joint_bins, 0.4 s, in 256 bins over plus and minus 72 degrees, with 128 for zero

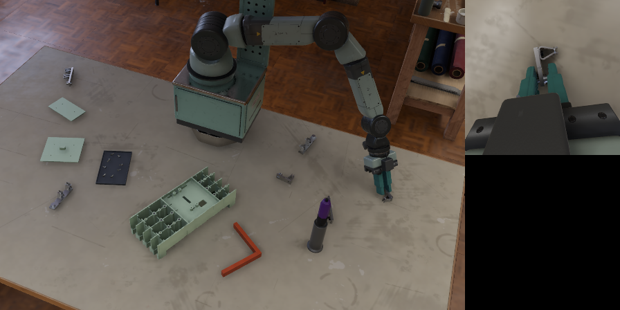R joints -102 72 -18 79 -28 11 79, 66 610 18, 33 38 -86, 74 -67 -2, 18. Camera 1345 531 1347, -66 -23 -72, -37 93 4

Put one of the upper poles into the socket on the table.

130 124 131 130 127 132 125 0
